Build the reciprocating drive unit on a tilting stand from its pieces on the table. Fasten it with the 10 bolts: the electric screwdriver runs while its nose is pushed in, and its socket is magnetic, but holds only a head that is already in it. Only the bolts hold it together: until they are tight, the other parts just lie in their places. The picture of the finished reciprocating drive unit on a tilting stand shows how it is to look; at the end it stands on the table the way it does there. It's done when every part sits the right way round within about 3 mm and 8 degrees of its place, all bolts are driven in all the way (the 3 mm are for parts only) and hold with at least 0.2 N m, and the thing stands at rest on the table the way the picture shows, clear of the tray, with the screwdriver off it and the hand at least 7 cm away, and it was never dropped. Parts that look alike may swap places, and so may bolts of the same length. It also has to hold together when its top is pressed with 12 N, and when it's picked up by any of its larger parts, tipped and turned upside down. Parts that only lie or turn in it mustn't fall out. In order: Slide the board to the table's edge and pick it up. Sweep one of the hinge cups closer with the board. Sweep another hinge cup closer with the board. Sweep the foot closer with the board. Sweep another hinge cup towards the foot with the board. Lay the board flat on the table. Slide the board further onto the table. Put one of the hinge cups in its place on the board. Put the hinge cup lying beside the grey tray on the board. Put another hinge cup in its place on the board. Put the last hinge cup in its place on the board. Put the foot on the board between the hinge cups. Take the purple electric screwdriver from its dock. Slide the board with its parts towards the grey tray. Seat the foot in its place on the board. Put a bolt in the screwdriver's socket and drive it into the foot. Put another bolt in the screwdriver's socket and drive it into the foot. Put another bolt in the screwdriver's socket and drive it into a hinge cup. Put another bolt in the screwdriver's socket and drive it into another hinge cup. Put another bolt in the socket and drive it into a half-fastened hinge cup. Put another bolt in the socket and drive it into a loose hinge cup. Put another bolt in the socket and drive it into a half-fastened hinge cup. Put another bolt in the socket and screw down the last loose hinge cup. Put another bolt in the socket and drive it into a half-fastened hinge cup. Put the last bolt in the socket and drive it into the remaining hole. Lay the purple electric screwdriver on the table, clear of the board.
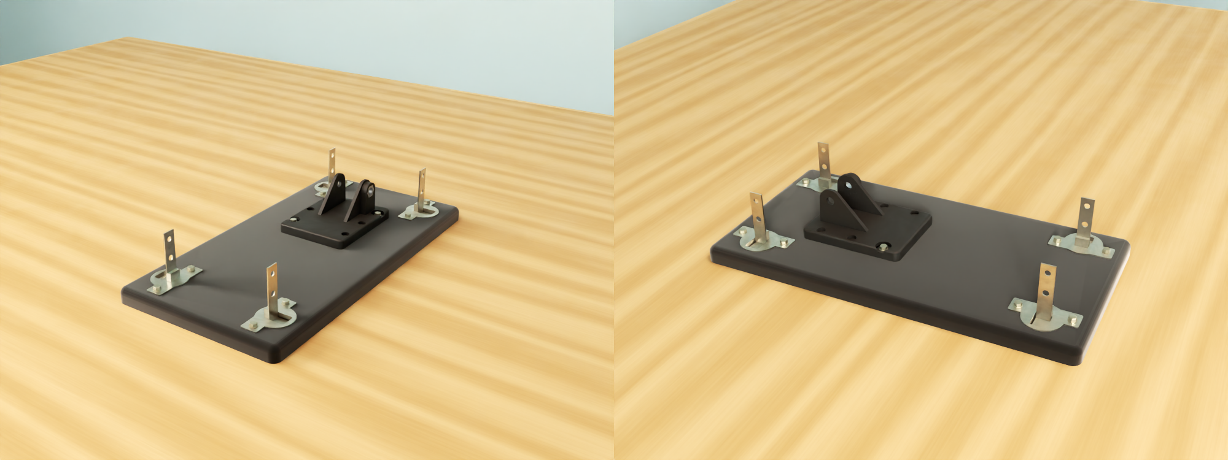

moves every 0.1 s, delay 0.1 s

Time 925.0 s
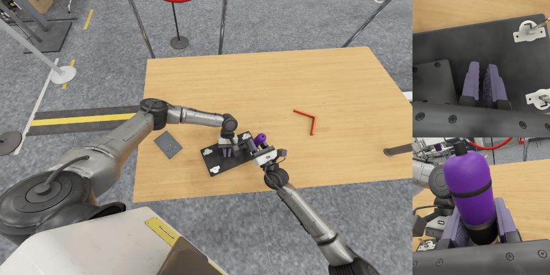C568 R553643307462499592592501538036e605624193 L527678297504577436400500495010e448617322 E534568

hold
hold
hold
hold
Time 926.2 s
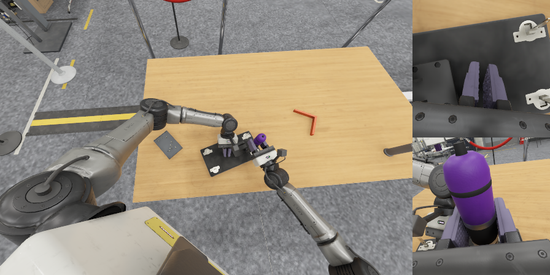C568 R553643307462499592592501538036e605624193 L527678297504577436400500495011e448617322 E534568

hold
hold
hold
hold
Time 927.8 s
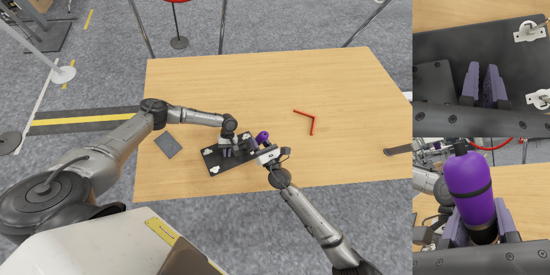C568 R553636307462500593593499538036e607621192 L527679297503577436400500495011e448617322 E534568

hold
hold
hold
hold
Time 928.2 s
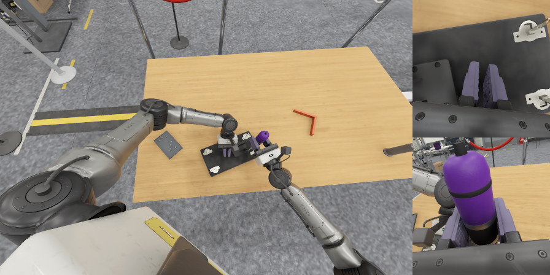C568 R553636307462500593593499538036e607621192 L527679297503577436400500495011e448617322 E534568

hold
hold
hold
hold
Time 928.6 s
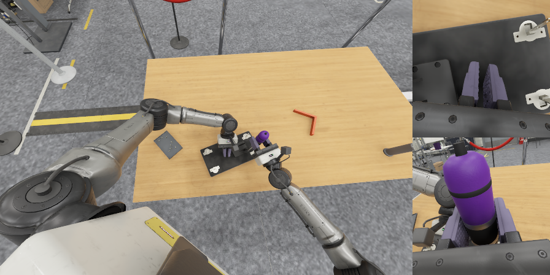C568 R553636307462500593593499538036e607621192 L527679297503577436400500495011e448617322 E534568

hold
hold
hold
hold
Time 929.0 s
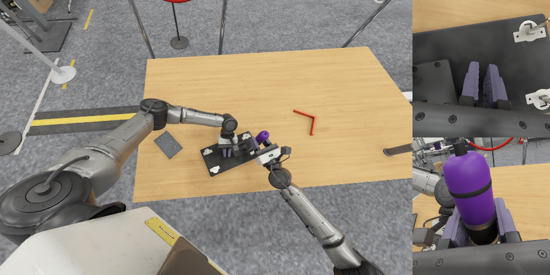C568 R553636307462500593593499538036e607621192 L527679297503577436400500495011e448617322 E534568

hold
hold
hold
hold
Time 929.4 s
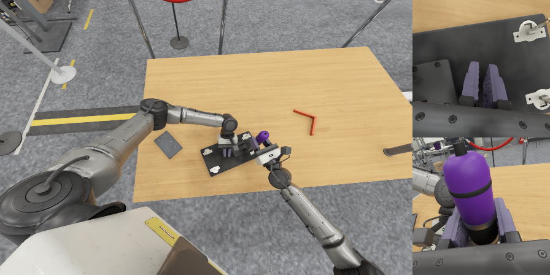C568 R553636307462500593593499538036e607622192 L527679297503577436400500495011e448617322 E534568

hold
hold
hold
hold
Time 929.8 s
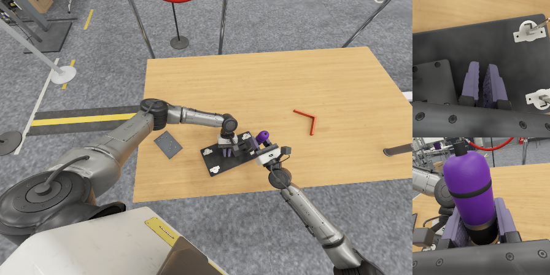C568 R553636307462500593593499538036e607622192 L527679297503577436400500495011e448617322 E534568

hold
hold
hold
hold
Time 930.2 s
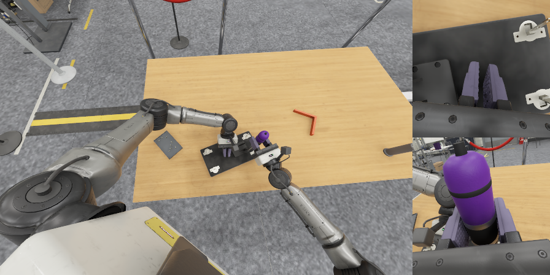C568 R553636307462500593593499538036e607622192 L527679297503577436400500495011e448617322 E534568

hold
hold
hold
hold
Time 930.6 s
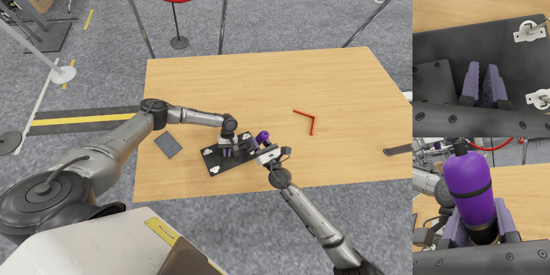C568 R553636307462500593593499538036e607622192 L527679297503577436400500495011e448617322 E534568

hold
hold
hold
hold
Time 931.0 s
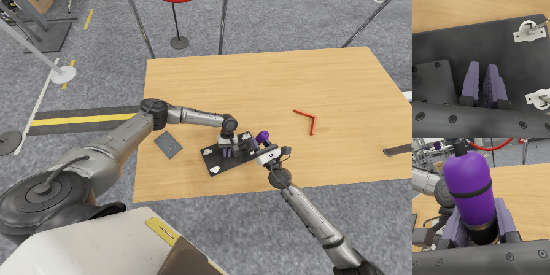C568 R553636307462500593593499538036e607622192 L527679297503577436400500495011e448617322 E534568

hold
hold
hold
hold
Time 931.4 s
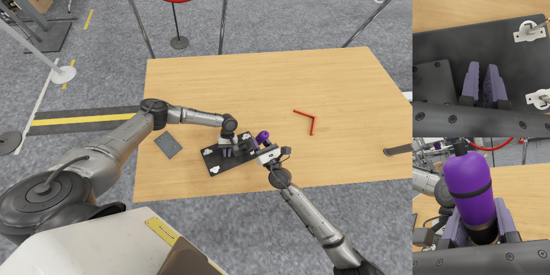C568 R553636307462500593593499538036e607622192 L527679297503577436400500495011e448617322 E534568

hold
hold
hold
hold
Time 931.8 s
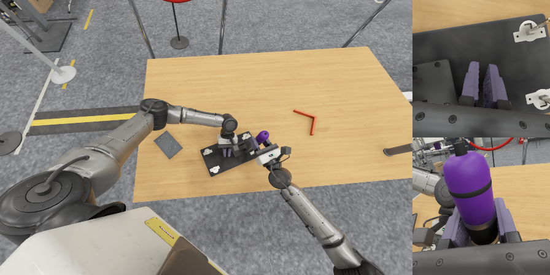C568 R553636307462500593593499538036e607622192 L527679297503577436400500495011e448617322 E534568

hold
hold
hold
hold
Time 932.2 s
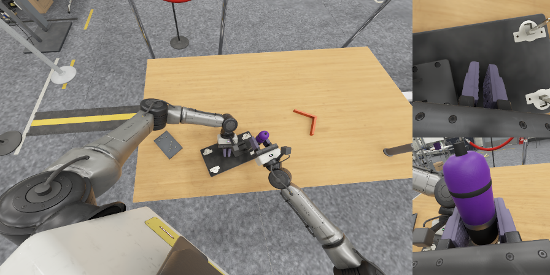C568 R553636307462500593593499538036e607622192 L527679297503577436400500495011e448617322 E534568

hold
hold
hold
hold
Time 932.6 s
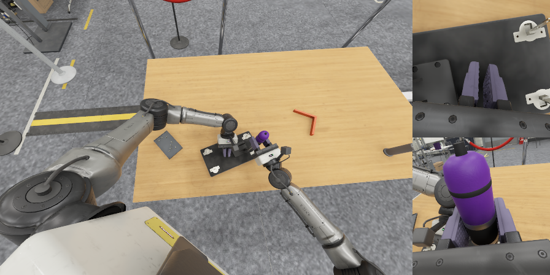C568 R553636307462500593593499538036e607622192 L527679297503577436400500495011e448617322 E534568

hold
hold
hold
hold
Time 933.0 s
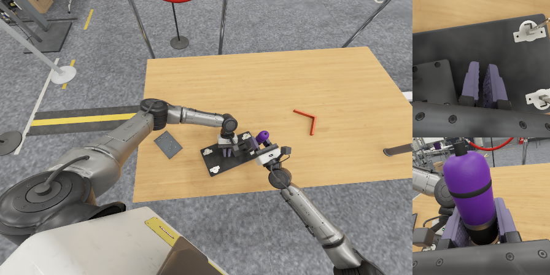C568 R553636307462500593593499538036e607622192 L527679297503577436400500495011e448617322 E534568

hold
hold
hold
Re507490506
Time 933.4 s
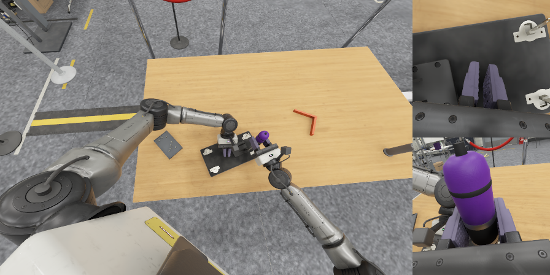C568 R553636307462500593593499538036e607622192 L527679297503577436400500495011e448617322 E534568

Re512480511
Re513476514
R500499500e512475515
Re511475516
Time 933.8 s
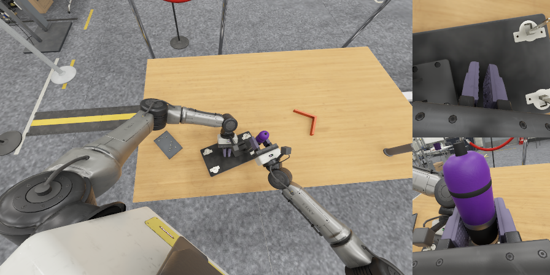C568 R553636307462500593593499538036e612612198 L527679297503577436400500495011e448617322 E534568

Re509475517
Re508475517
Re506475518
Re505475519
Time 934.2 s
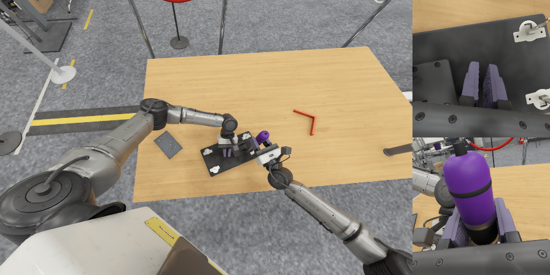C568 R553636307462500593593499538036e615601205 L527679297503577436400500495011e448617322 E534568

Re503475519
Re502483513
hold
hold
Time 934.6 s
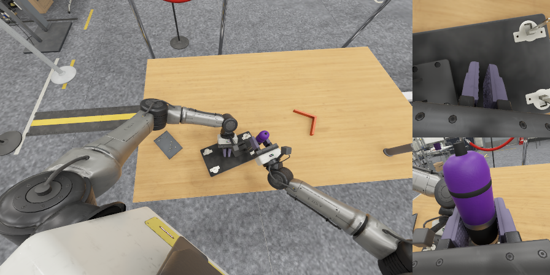C568 R553636307462500593593499538036e616595210 L527679297503577436400500495011e448618322 E534568

hold
hold
hold
hold
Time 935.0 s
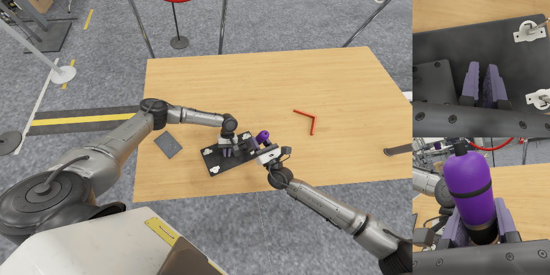C568 R553636307462500592592499538036e616594210 L527678297503577436400500495011e448617322 E534568

hold
hold
hold
hold
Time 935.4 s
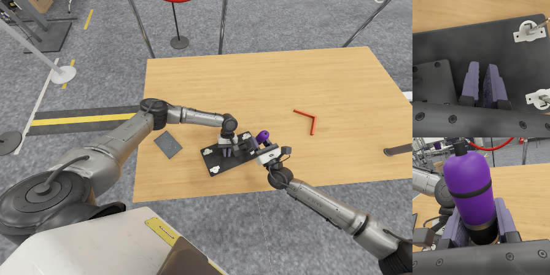C568 R553636307462500593593499538036e616594210 L527678297503577436400500495011e448617322 E534568

hold
hold
hold
hold
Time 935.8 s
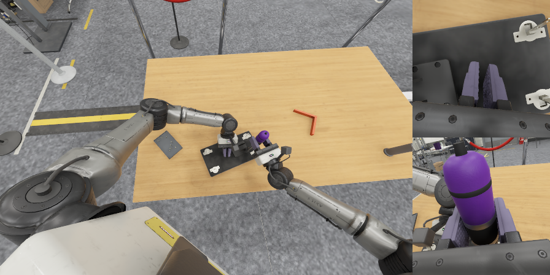C568 R553636307462500593593499538036e616594210 L527678297503577436400500495011e448617322 E534568

R499502499
R499504499
R498506499499500500500
R498506499
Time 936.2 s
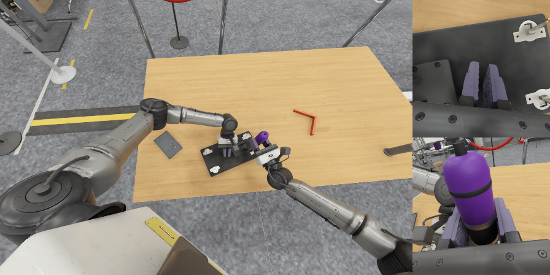C568 R553637307462500593593499538036e616595210 L527678297503577436400500495011e448617322 E534568

R498505499
R498503499
R499501500
hold
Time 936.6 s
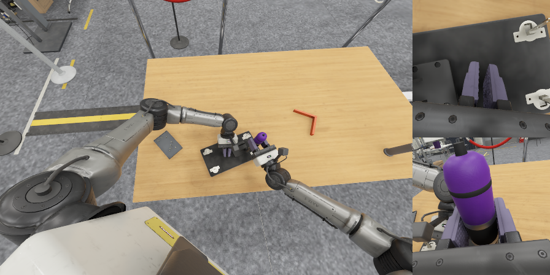C568 R552639306462501593593500538036e615596211 L527678297503577436400500495011e448617322 E534568

hold
hold
hold
hold
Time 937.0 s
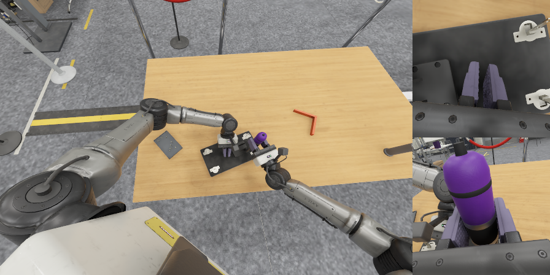C568 R552639307462501593593500538036e615596211 L527678297503577436400500495011e448617322 E534568

hold
hold
hold
hold
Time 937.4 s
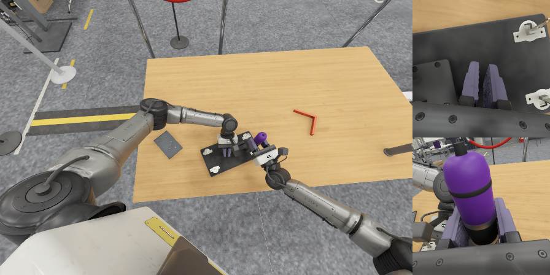C568 R552639307462501593593500538036e615596211 L527678297503577436400500495011e448617322 E534568

hold
hold
hold
hold
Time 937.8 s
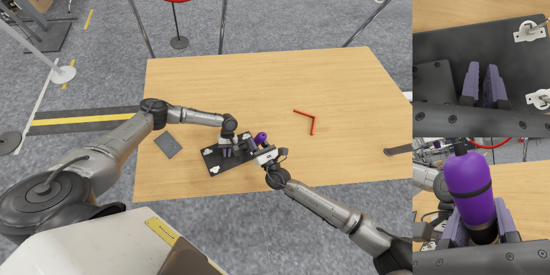C568 R552639307462501593593500538036e615596211 L527678297503577436400500495011e448617322 E534568

hold
hold
hold
hold
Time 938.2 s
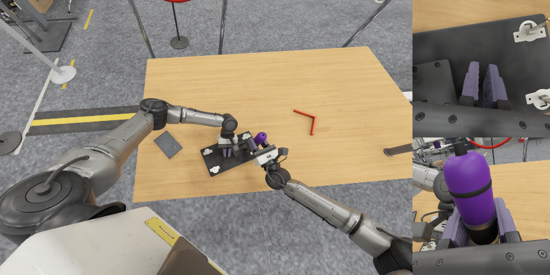C568 R552639307462501593593500538036e615596211 L527678297503577436400500495011e448617322 E534568

hold
hold
hold
hold
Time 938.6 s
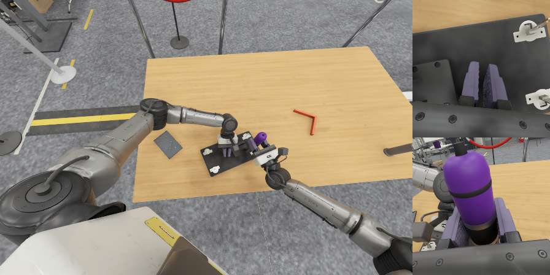C568 R552639307462501593593500538036e615596211 L527678297503577436400500495011e448617322 E534568

hold
hold
hold
hold
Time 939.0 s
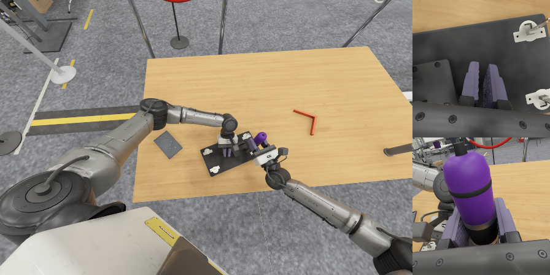C568 R552639307462501593593500538036e615596211 L527678297503577436400500495011e448617322 E534568

hold
hold
hold
hold
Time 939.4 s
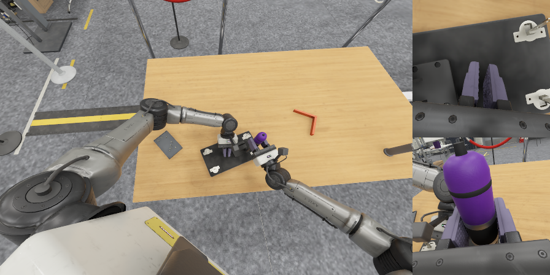C568 R552639307462501593593500538036e615596211 L527678297503577436400500495011e448617322 E534568

hold
hold
hold
hold
